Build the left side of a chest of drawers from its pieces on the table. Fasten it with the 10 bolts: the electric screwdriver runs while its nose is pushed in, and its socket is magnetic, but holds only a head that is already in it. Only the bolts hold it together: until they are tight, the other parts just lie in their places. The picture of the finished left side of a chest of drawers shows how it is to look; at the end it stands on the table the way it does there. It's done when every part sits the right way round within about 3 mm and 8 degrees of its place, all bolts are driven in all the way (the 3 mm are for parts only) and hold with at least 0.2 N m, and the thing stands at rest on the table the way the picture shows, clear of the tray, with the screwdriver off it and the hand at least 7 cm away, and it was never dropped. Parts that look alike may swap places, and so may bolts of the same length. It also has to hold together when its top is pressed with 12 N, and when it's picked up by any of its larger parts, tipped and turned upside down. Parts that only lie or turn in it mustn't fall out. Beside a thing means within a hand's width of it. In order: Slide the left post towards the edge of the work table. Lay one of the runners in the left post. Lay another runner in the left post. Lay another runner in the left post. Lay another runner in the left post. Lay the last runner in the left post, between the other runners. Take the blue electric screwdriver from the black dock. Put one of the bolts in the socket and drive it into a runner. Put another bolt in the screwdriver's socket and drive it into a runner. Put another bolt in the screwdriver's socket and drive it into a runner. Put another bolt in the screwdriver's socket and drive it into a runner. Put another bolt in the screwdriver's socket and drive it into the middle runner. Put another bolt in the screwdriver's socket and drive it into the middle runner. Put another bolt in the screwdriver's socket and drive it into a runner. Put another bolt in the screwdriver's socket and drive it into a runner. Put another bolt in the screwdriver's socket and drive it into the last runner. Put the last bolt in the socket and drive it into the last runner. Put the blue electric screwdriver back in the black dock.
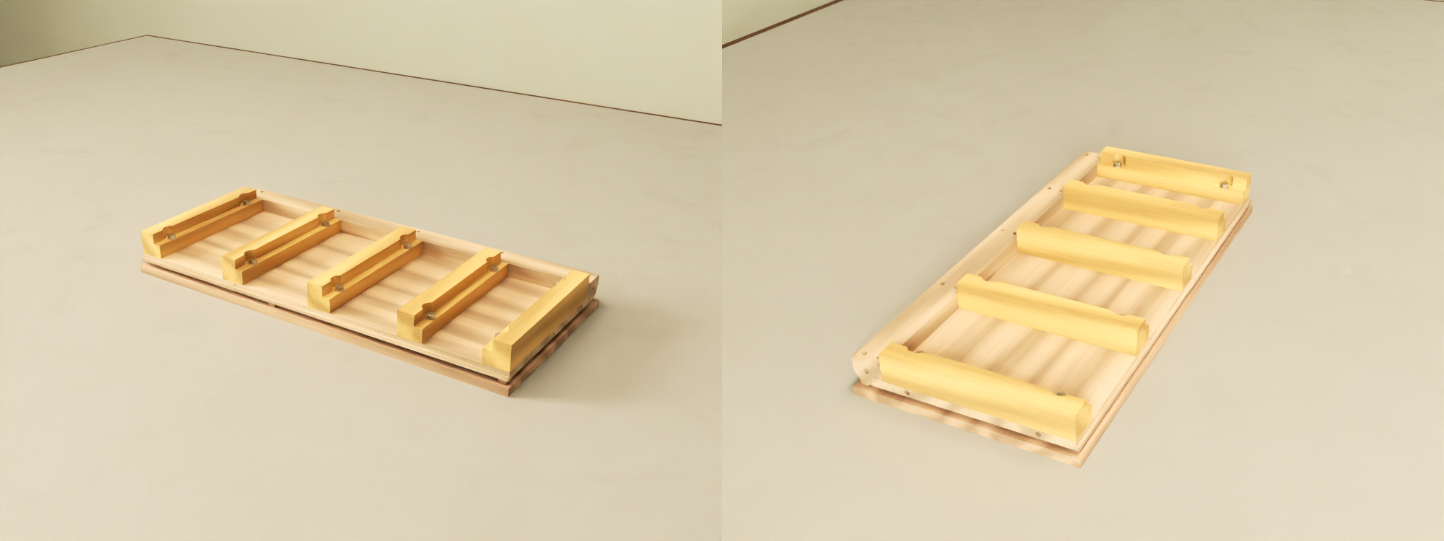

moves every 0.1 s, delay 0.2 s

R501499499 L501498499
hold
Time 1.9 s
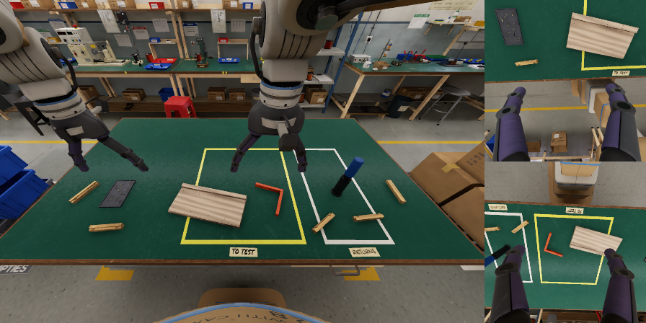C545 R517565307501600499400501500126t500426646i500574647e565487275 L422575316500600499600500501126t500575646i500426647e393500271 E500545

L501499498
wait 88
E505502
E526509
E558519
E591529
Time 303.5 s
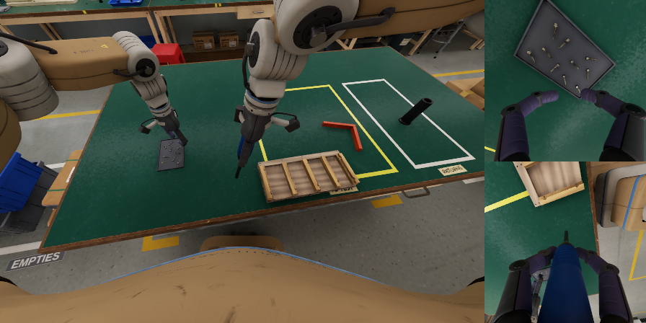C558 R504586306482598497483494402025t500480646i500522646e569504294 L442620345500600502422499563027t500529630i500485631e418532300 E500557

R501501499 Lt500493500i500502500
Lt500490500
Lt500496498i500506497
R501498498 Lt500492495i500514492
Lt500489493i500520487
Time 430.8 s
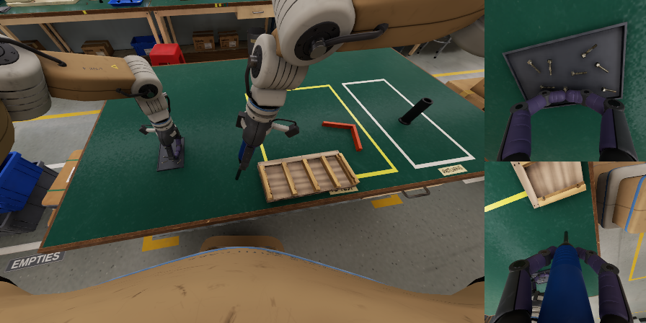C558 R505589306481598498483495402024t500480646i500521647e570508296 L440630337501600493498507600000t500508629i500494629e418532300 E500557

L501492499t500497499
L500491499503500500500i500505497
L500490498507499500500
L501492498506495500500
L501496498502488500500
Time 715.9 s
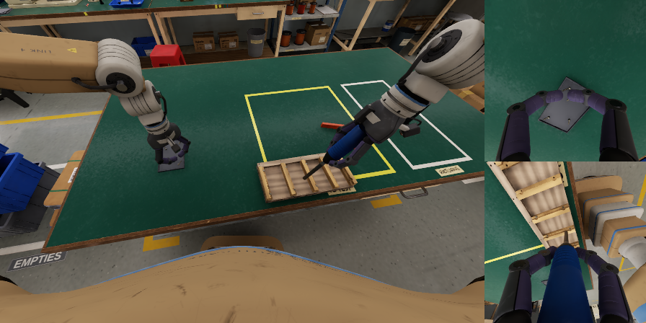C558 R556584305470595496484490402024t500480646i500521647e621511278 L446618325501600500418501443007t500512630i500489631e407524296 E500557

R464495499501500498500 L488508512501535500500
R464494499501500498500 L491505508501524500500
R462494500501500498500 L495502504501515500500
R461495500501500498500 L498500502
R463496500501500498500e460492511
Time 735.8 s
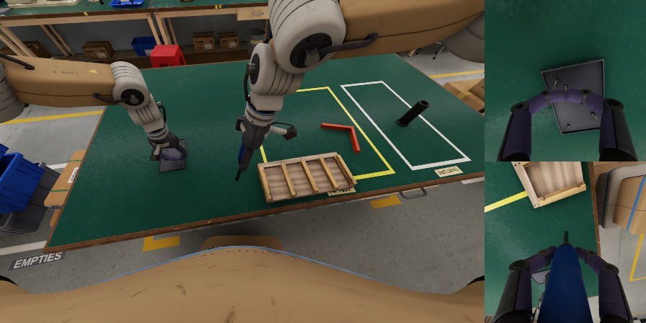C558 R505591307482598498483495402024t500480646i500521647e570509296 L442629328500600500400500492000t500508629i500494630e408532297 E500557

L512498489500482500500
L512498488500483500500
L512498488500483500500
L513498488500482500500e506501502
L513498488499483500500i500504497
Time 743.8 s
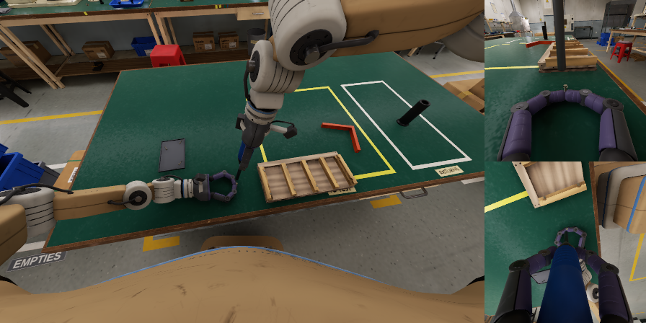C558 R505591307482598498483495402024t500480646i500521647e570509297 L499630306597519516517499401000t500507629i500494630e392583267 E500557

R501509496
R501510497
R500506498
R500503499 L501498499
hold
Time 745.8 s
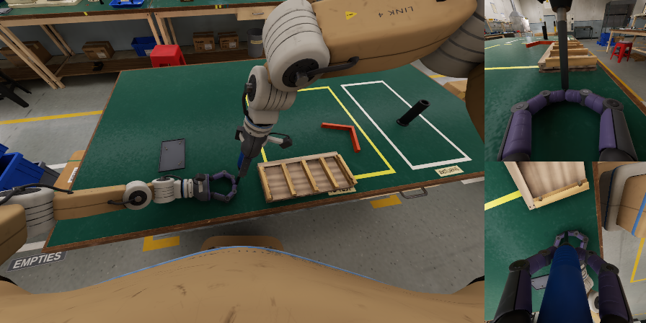C558 R504599307482598498483495402024t500480646i500521646e568514298 L499629306597519516517499401000t500507629i500494630e392583267 E500557

Li500505498
R501500499 Li500505497
R502496499
R502493498
R502491498
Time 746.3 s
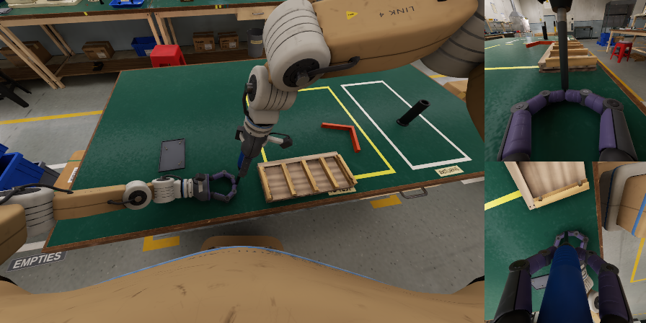C558 R504598307482598498483495402024t500480646i500521647e569514298 L499629306597519516517499401000t500507629i500494630e392583267 E500557

R503487498
R503486498
R502486499
R500486501 Lt500498499
R499488501 L501499499i500505498
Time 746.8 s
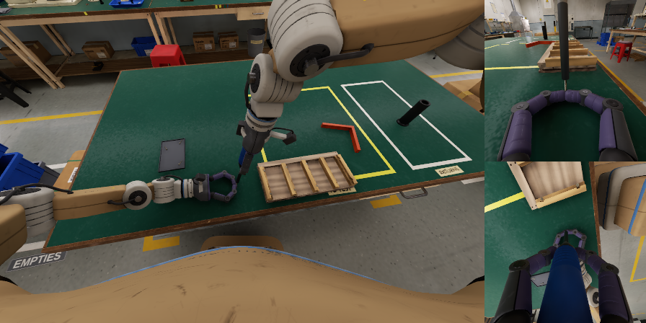C558 R505593306482598498483495402024t500480646i500521647e570511297 L499629306597519516517499401000t500506629i500495630e392583267 E500557

R501498499
hold
Lt500497498
hold
hold
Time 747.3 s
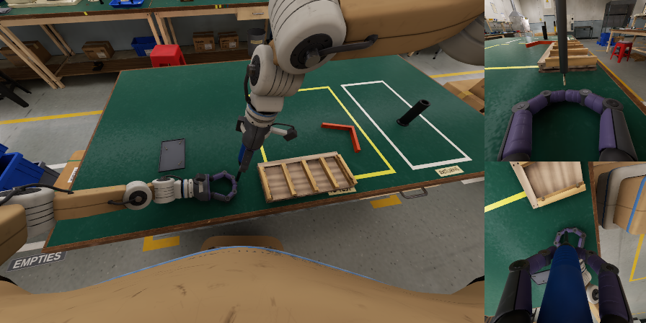C558 R505591307482598498483495402024t500480646i500521647e570510297 L499629305597519516517499401000t500507629i500495630e392583267 E500557

hold
hold
hold
hold
hold
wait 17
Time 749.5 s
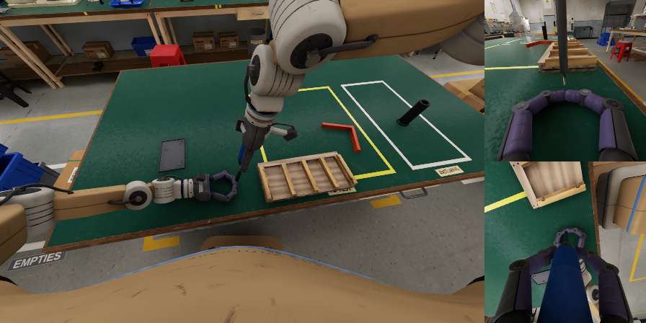C558 R505591307482598498483495402024t500480646i500521647e570510297 L499630306597519516517499401000t500507629i500495630e392583267 E500557

hold
hold
hold
hold
hold
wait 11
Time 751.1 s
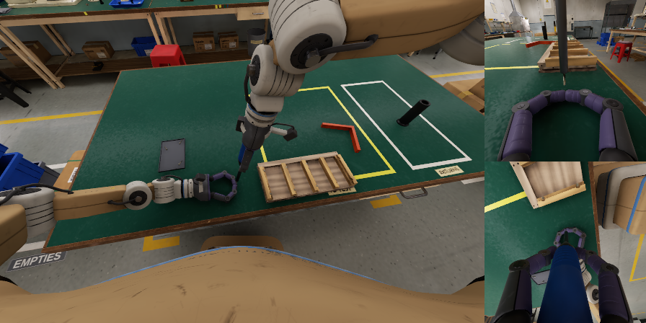C558 R505591307482598498483495402024t500480646i500521647e570510297 L499630306597519516517499401000t500507629i500495630e392583267 E500557

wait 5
R501497498 L500498499
R502494499 L500497499
R505491500 L500496499t500497499i500504498
R511489502 L500496499i500505497
R519489504500500499500 L500495499i500504498
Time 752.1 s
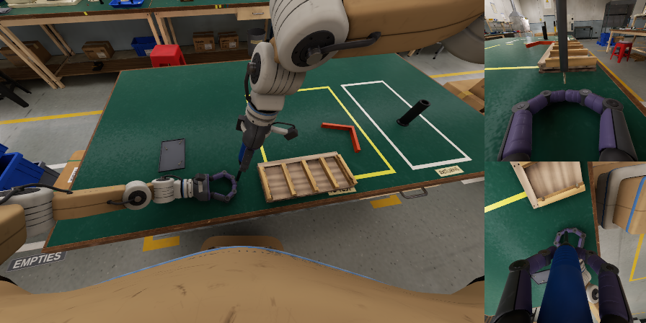C558 R505590307482598498483495402024t500480646i500521647e571509297 L499629305597519516517499401000t500507629i500495630e392583267 E500557

R528490506500500498500 L500493499t500499499i500501498
R536492508501500497500 L501491500t500503500i500497500
R540495510501500497500 L506488500t500504500i500495500
R544496510500500496500 L514485501
R545496510500500496500 L523482503
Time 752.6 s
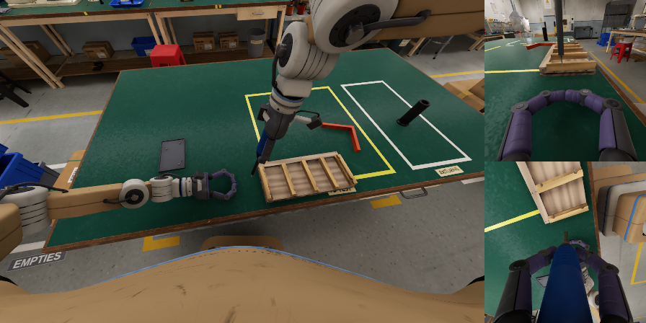C558 R521586311485599499483497402024t500480646i500521647e583506295 L500625306597519517517499401000t500509630i500493630e391581268 E500557

R545496510501500497500e525489488 L528481504
R545496510501500497500 L534481505500500501500
R545496510501500496500e521493489 L537485505500500502500
R544497512500500496500 L540490506500499503500
R544497513500500496500 L541495506500499503500e535502519
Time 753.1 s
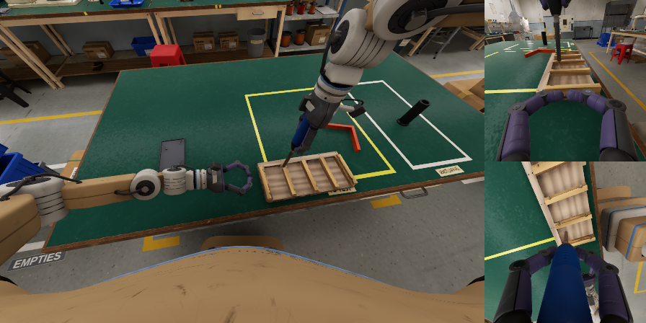C558 R545585317491600500483498402024t500480646i500521647e597502289 L515616308597520516517499401003t500510630i500490630e399582275 E500557

R543497512501500496500 L540499505499499503500
R543497511501500496500 L539500505499499504500
R541498510501500497500 L535501504
R537499509501500497500 L530501504500500503500
R528502507501500497500 L522502503
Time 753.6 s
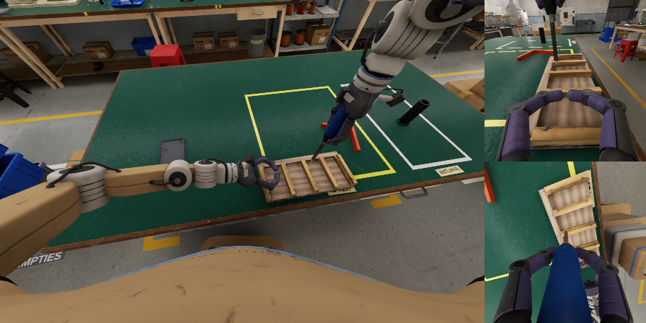C558 R569585325497600500483500401024t500480646i500521647e607503284 L537617312595526517518499402004t500510630i500490630e418584282 E500557

R519504505 L513502501
R509505502e499502501 L506503499500499501500
R502505500 L501502500
R500503499501500499500 L499500499
R500501499
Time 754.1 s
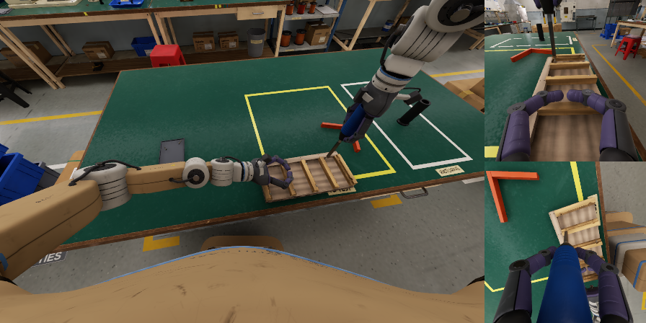C558 R579588327499600501483501401024t500480646i500521647e609504283 L544618313594528517518499402004t500510630i500490630e426585283 E500557

hold
R499498498
hold
hold
hold
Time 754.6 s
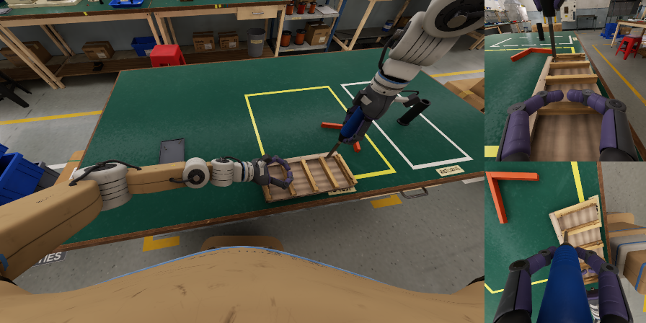C558 R579589327500600502483502401024t500480646i500521647e610504283 L544618313594529517518499402004t500510630i500490630e426585283 E500557

hold
hold
hold
hold
hold
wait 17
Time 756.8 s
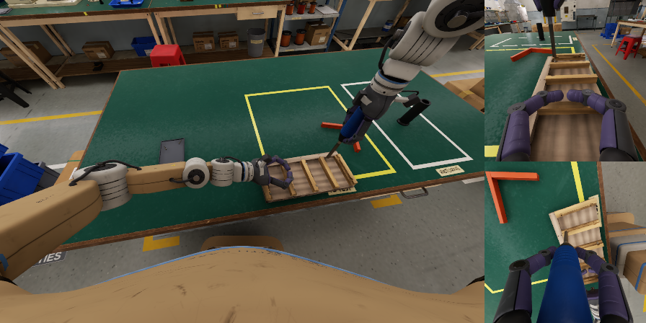C558 R579589327500600502483502402024t500480646i500521647e610504283 L544618313594529517518499402004t500510630i500490630e426585283 E500557

hold
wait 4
R499498498
hold
R499499498
R499500498
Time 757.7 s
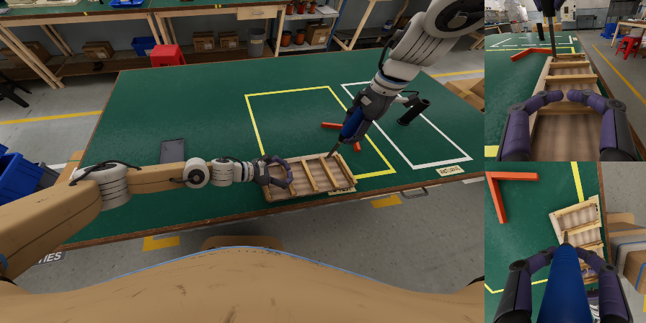C558 R579589327500600502483502401024t500480646i500521647e610504283 L544618313594529517518499402004t500510630i500490630e426585283 E500557

R499501499
R499500499
R499500499
R499500499
R499500499
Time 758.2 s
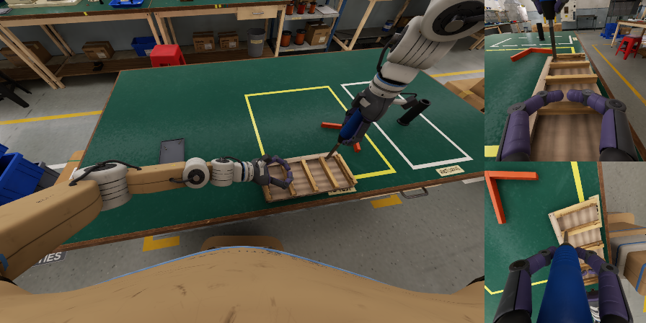C558 R579591327500600502483501401024t500480646i500521647e610505283 L544618313594529517518499402004t500510630i500490630e426585283 E500557

R499501499
R499501498
R499500498
hold
hold
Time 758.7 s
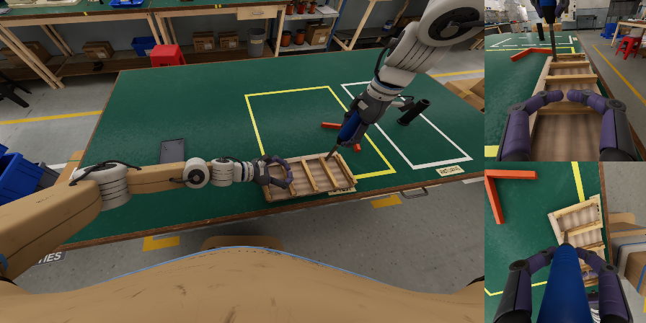C558 R579592327500600502483501402024t500480646i500521647e610506284 L544618313594529517518499402004t500510630i500490630e426585283 E500557

hold
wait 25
R499499499
R499502499
R499505499
R500506498
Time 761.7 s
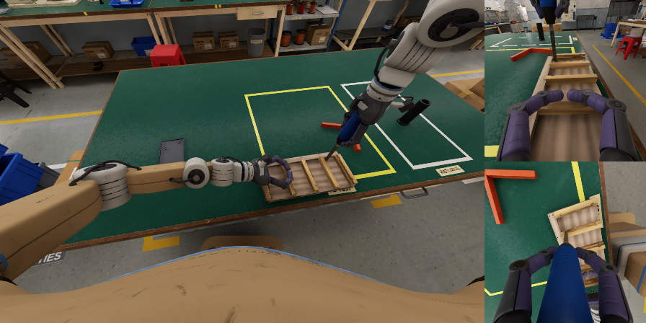C558 R579593327500600502483502401024t500480646i500521647e610506284 L544618313594529517518499402004t500510630i500490630e426585283 E500557

R500506498
R500503499
hold
hold
hold
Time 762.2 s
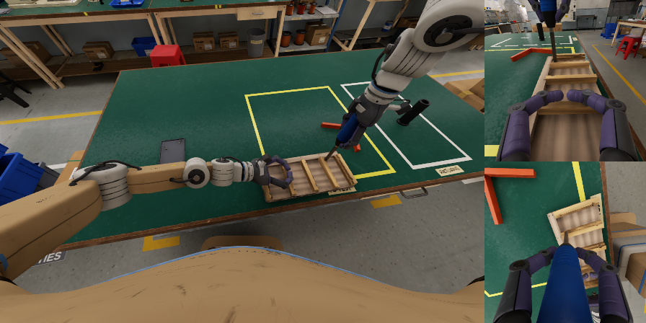C558 R579594327500600502483502401024t500480646i500521646e611507285 L544618313594529518518499402004t500510630i500490630e426585283 E500557

hold
hold
R500503498
hold
hold
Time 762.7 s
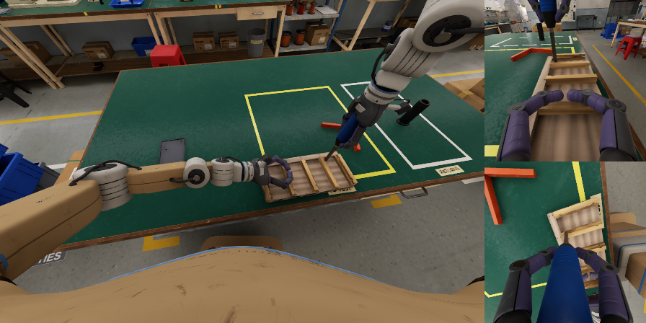C558 R579594327500600502483501401024t500480646i500521646e611507285 L544618313594528517518499402004t500510630i500490630e426585283 E500557

hold
hold
hold
R500503498
hold
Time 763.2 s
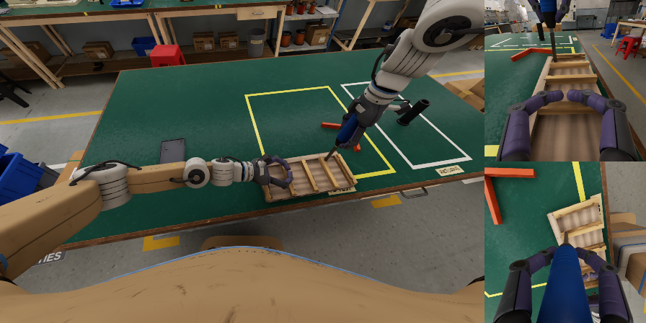C558 R579595327500600502483502401024t500480646i500521646e611507285 L544618313594528517518499402004t500510630i500490630e426585283 E500557

hold
hold
R500503499
hold
R499503498
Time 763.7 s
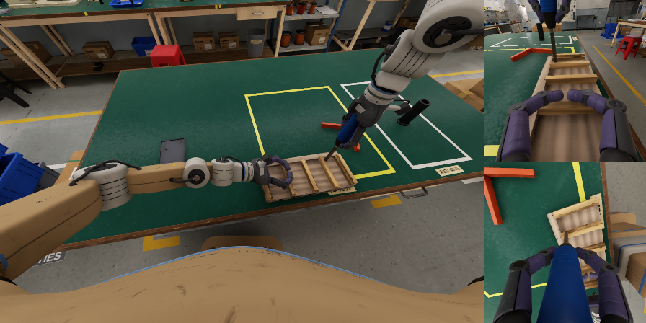C558 R579595327500600502483502401024t500480646i500521646e611508285 L544618313594528518518499402004t500510630i500490630e426585283 E500557

hold
hold
R500503498
hold
hold
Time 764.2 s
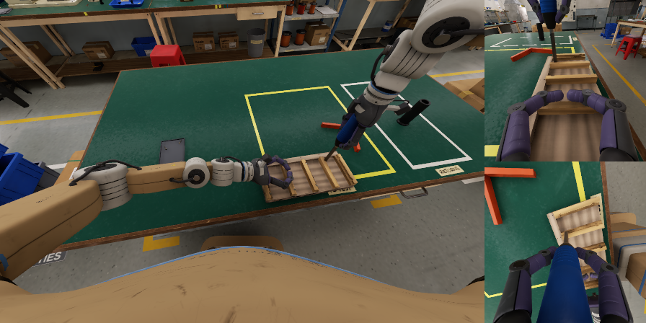C558 R579595327500600502483502402024t500480646i500521646e611508285 L544618313594529518518499402004t500510630i500490630e426585283 E500557

R500503499
hold
hold
R500503498
hold
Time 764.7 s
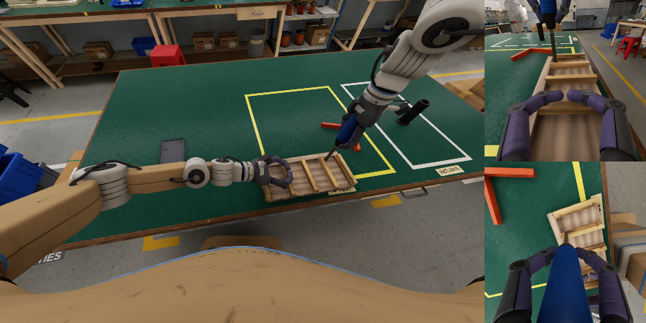C558 R579595327500600502483501401024t500481646i500521646e611508285 L544618313594528518518499402004t500510630i500490630e426585283 E500557

hold
hold
R500503498
hold
hold
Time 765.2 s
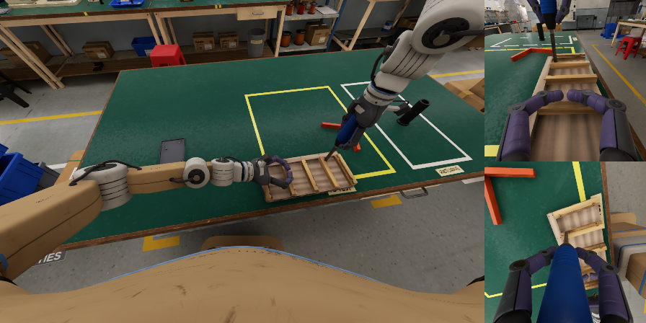C558 R579595327500600502483502401024t500480646i500521646e611508285 L544618313594528518518499402004t500510630i500490630e426585283 E500557

R499503499
hold
R500503498
hold
R500503498
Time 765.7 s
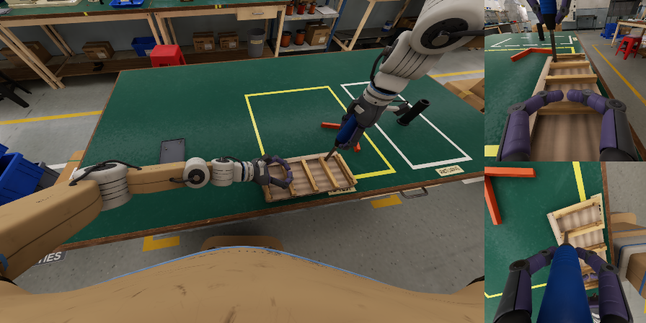C558 R579595327500600502483502401024t500481646i500521646e611508285 L544618313594528518518499402004t500510630i500490630e426585283 E500557

hold
hold
hold
R500504498
hold
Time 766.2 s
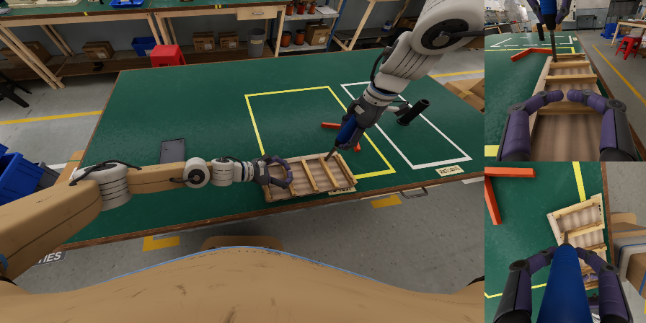C558 R579595327500600502483502401024t500480646i500521646e611508285 L544618313594528518518499402004t500510630i500490630e426585283 E500557

R500503499
hold
hold
hold
R499503498
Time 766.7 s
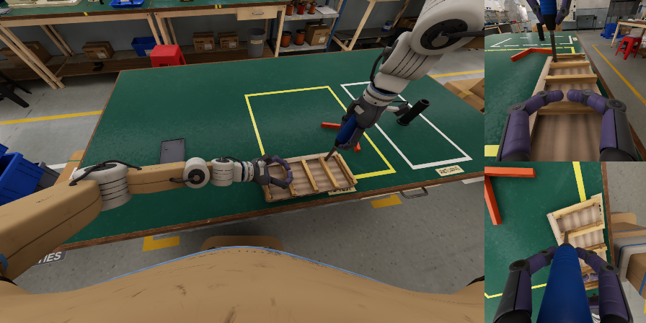C558 R579596327500600502483501401024t500481646i500521646e611508285 L544618313594529518518499402004t500510630i500490630e426585283 E500557

hold
R500503498
hold
hold
hold
